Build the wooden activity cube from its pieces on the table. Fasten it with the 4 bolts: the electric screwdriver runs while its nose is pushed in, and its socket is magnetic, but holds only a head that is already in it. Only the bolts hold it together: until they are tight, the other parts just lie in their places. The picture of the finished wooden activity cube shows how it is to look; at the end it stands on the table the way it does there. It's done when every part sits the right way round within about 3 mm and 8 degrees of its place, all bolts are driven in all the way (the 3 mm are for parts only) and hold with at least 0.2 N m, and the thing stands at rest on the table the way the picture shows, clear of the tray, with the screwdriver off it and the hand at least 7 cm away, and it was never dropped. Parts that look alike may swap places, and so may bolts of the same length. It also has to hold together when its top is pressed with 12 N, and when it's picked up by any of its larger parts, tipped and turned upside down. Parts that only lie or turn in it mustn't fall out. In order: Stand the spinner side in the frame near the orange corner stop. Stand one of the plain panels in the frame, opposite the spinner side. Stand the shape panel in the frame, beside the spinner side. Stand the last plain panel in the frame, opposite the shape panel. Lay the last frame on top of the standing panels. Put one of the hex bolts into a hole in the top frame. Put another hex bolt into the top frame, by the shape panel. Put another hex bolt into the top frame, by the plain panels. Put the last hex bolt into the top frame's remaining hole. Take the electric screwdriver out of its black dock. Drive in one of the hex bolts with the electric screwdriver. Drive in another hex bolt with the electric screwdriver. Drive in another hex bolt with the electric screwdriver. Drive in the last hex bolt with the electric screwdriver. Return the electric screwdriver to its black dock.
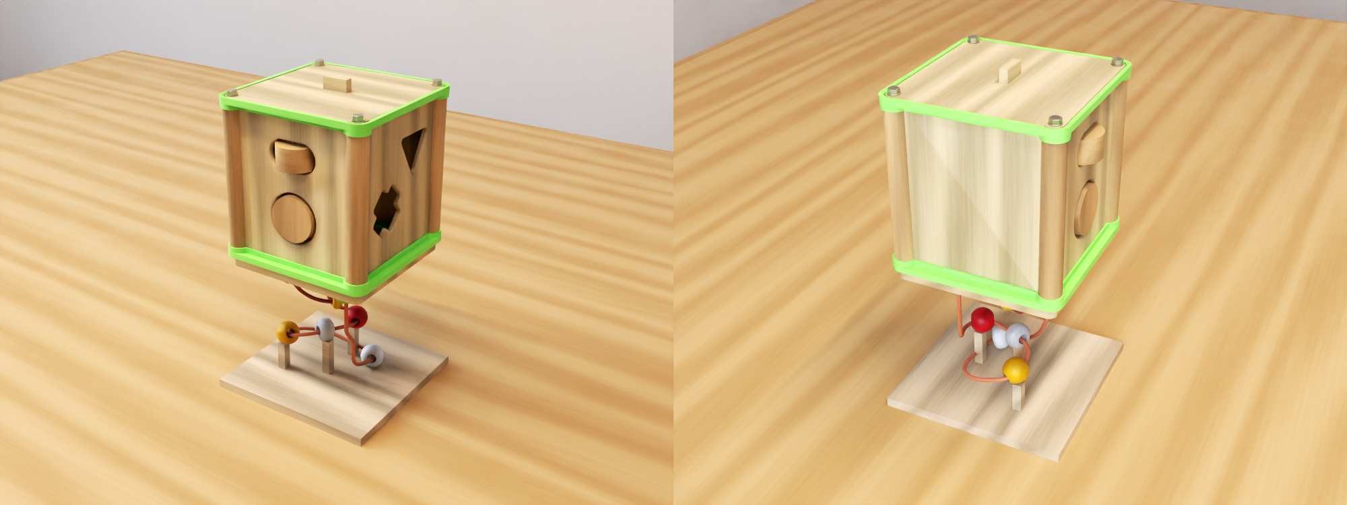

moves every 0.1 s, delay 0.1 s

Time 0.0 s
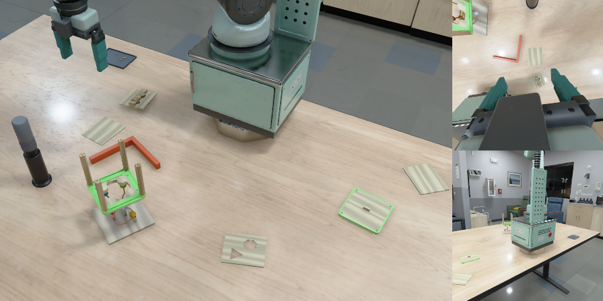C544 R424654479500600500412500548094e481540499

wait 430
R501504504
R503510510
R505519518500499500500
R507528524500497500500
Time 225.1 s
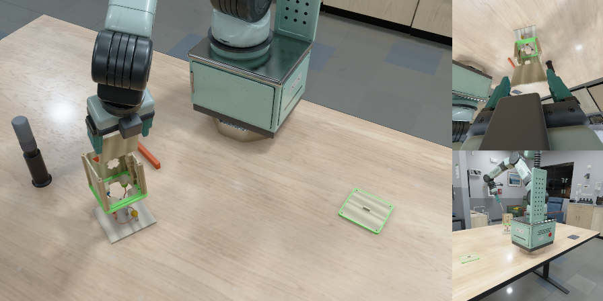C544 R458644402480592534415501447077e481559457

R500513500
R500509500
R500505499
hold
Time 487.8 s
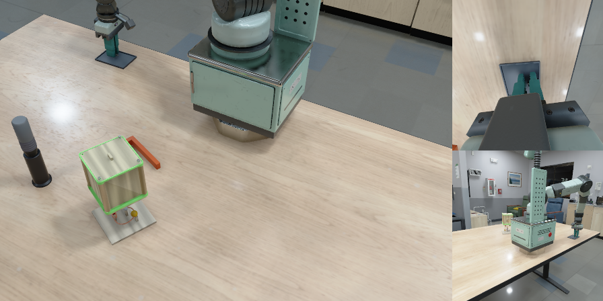C544 R412719589495600502535500594012e467598584

R500500500
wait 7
R500500500500500500488
hold
hold
hold
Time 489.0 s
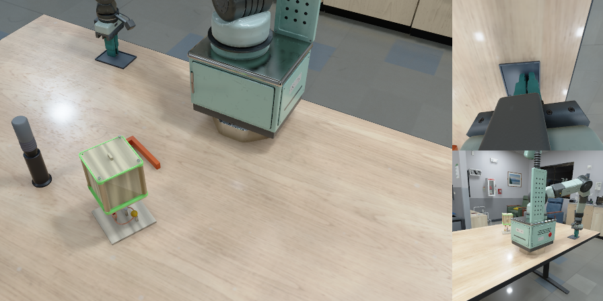C544 R412719589495600502535500594007e467598584

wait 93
R500496497
R500489492500499500500
R497485480501495502500
R494485466501489504500
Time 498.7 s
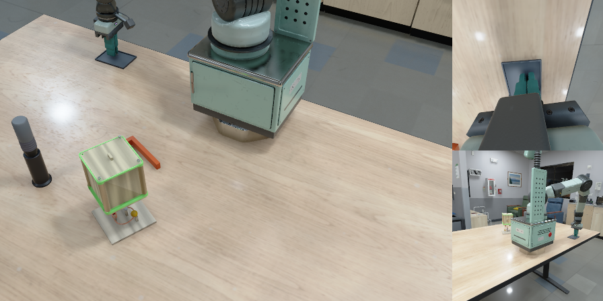C544 R412717587495600502535500594006e467596584

R491486455501483506500
R488486449501479508500
R487486446500477510500
R488487447500477510500
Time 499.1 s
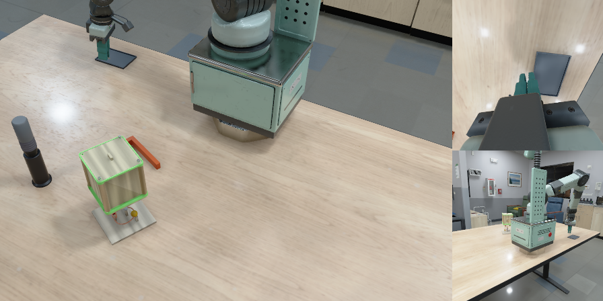C544 R408711569486599502512500599006e463586575

R489486449499478509500e484479468
R490484448498479508500e488481471
R492483446498480508500e495486481
R494484446497481507500
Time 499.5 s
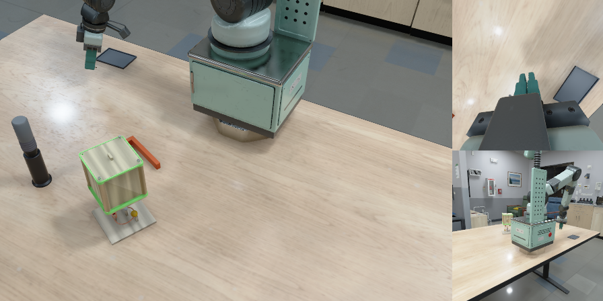C544 R402704546473596494479500598006e456577562

R496484445497481507500e502500502
R497484443496480507500
R499483445496481507500
R503482444495482506500e499502500
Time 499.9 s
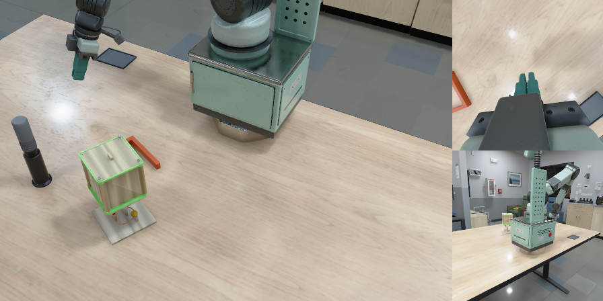C544 R400697523466592481452500588006e456575561

R504482446495483506500
R505482447495482506500
R508483446495482505500
R510483446494483504500e492500489
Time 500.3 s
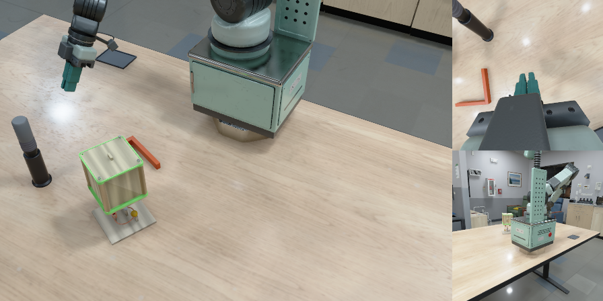C544 R401689498465587465430500571006e454575559

R512482442494483504500
R513483443494483504500
R515484446493483503500
R517484447493482503500
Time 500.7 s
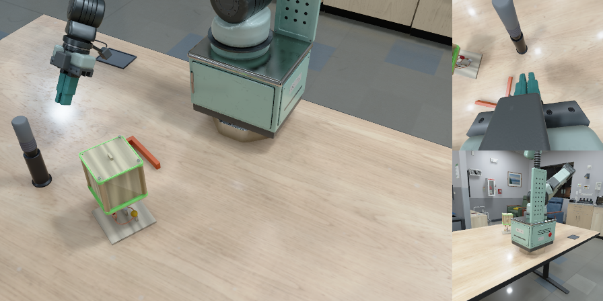C544 R405682474470582450414500551006e450574552

R520483448493482503500
R522484452493483502500
R525482453493483501500
R527482455493483501500
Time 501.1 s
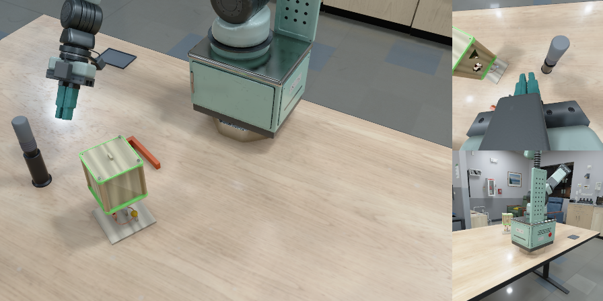C544 R414675452482575436404500526006e446573543

R528481454493482501500e495493472
R528482454493483500500
R526484457494486500500e496495470
R520488464495490500500
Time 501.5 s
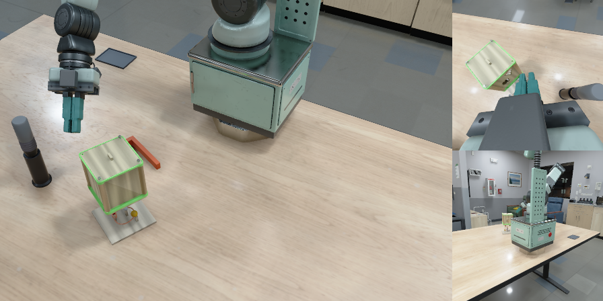C544 R425667432500568427400500501006e443570531

R512494473497494499500
R506500480
R502503487
R501505493
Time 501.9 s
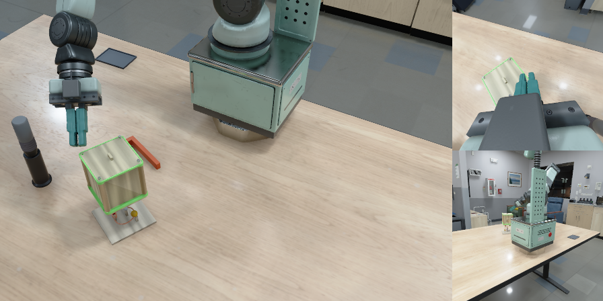C544 R431664419508564424400501490006e441571522

R499504498
hold
R500500500
hold
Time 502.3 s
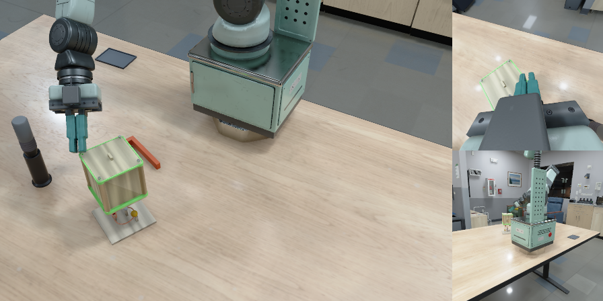C544 R431665417508564424400501491006e440573521

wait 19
R501501500
R502502501
R502503501
R500503501
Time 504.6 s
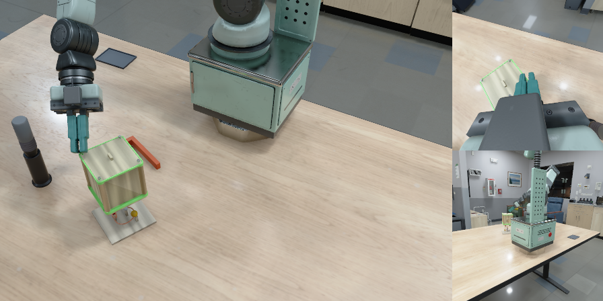C544 R432666417508564424400501491006e439574521

R500502500
hold
hold
hold
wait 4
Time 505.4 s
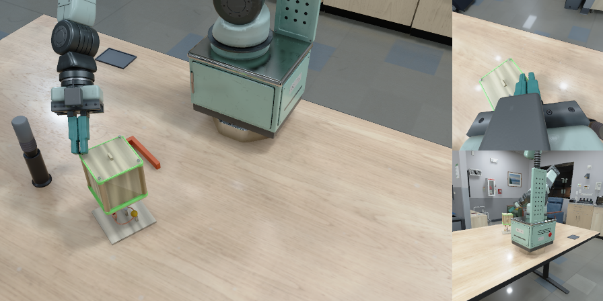C544 R432667417507564424400501491006e439575522

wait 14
R500499500
R500497499
R500497500
hold
hold
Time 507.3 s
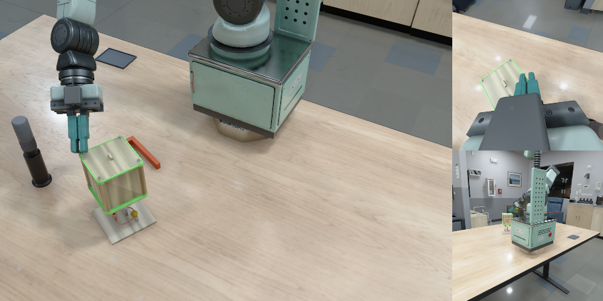C544 R432666417508564424400501491006e439574522

R500501500
R500502500
R501502500
R501502500
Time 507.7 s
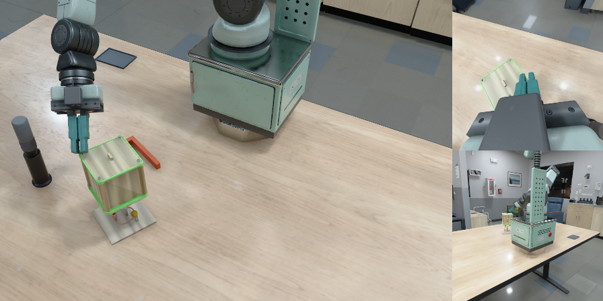C544 R432666417507564424400501491006e439574522

R500502499
hold
hold
hold
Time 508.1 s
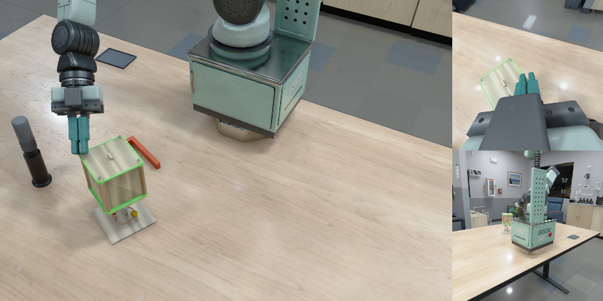C544 R432667417507564424400500491006e438575522

hold
hold
hold
hold
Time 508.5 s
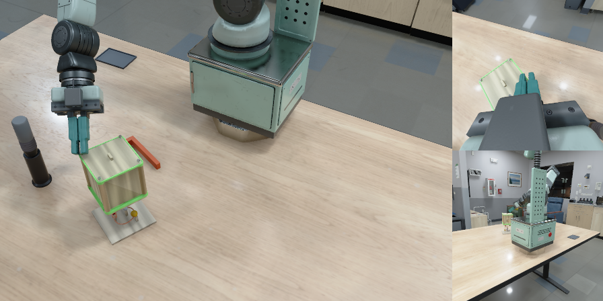C544 R432667417507564424400500491006e438575522

hold
hold
hold
hold
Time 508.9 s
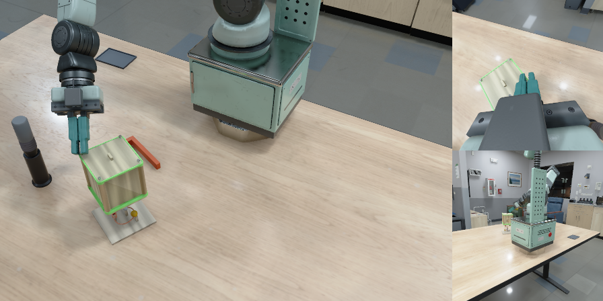C544 R432667417507564424400500491006e438575522

hold
hold
hold
hold
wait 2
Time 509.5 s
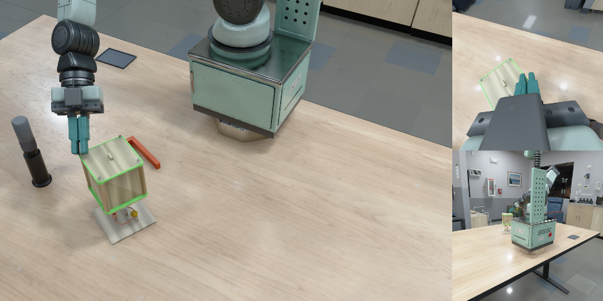C544 R432667417507564424400500491006e438575522

hold
R500499500
R500497500
R500497500
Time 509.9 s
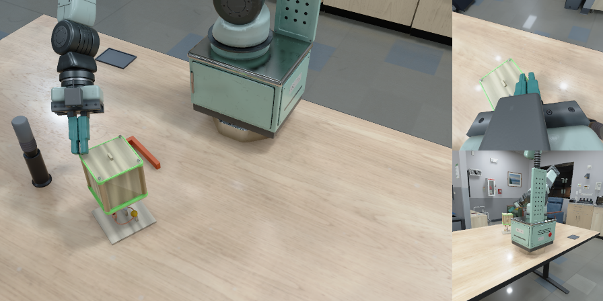C544 R432666417508564424400501491006e438575522

R499498501
R499500501
R499501500
R500502499
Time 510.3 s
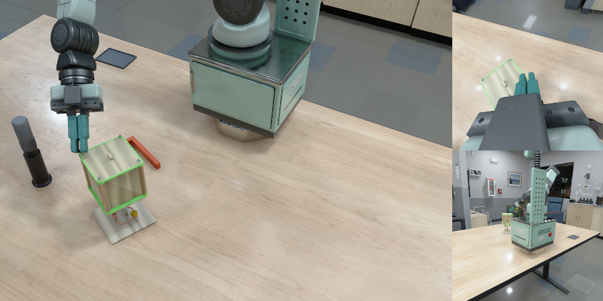C544 R432666417508564424400501491006e439574522

R501502499
hold
R500502500
hold
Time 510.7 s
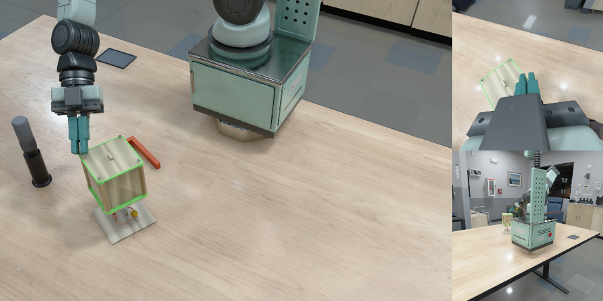C544 R432666417507564424400501491006e439575522

hold
hold
hold
hold
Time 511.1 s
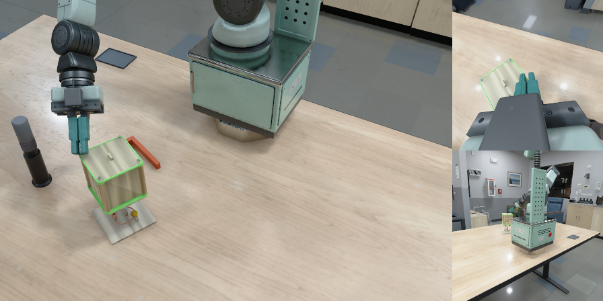C544 R432667417508564424400501491006e438575522

hold
hold
hold
hold
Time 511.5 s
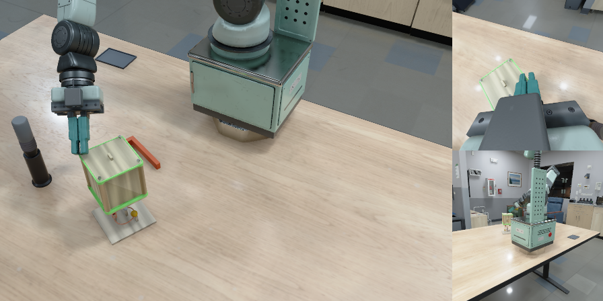C544 R432667417508564424400501491006e438575522

hold
hold
hold
hold
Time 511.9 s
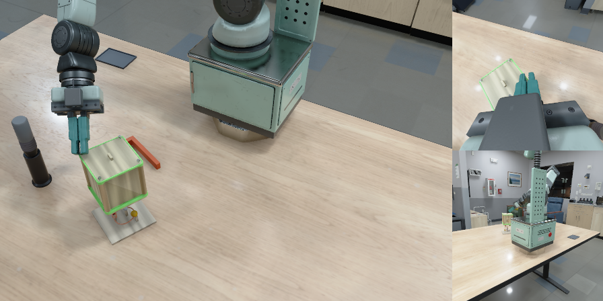C544 R432667417508564424400501491006e438575522

hold
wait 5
R499500500
R499498500
R499496500
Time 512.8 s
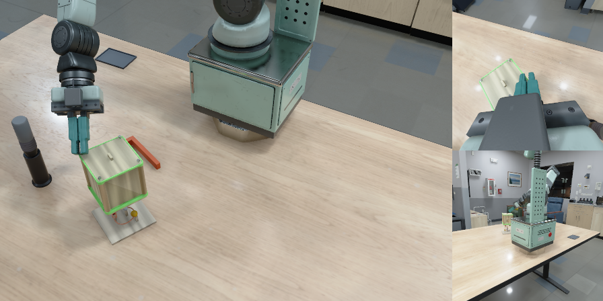C544 R432667417507564424400501491006e438575522

R500497500
R500499499
hold
R499502500
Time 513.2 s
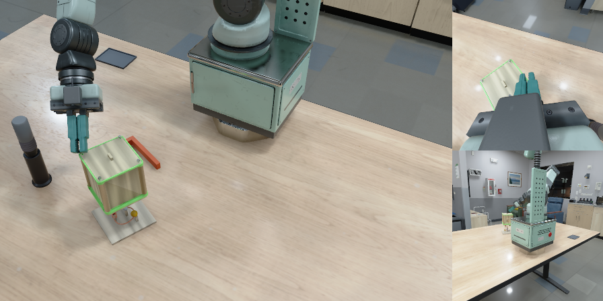C544 R431666417508564424400501491006e439574521

R499503501
R500503501
R500502500
R500501499
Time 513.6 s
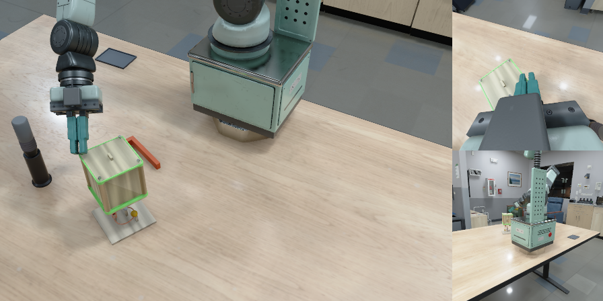C544 R431666417508564424400501491006e438575522

hold
hold
hold
hold
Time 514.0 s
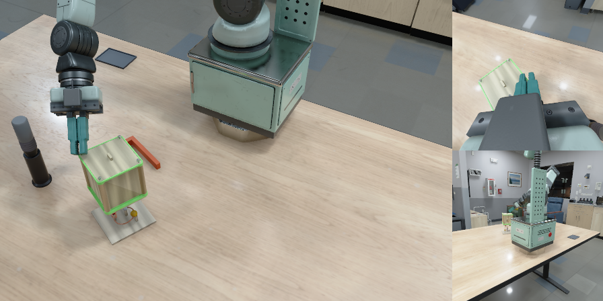C544 R431667417507564424400501491006e438575521

hold
hold
hold
hold
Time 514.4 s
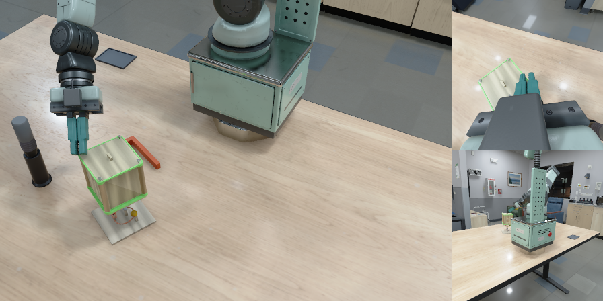C544 R431667417507564424400501491006e438575521

hold
hold
hold
hold
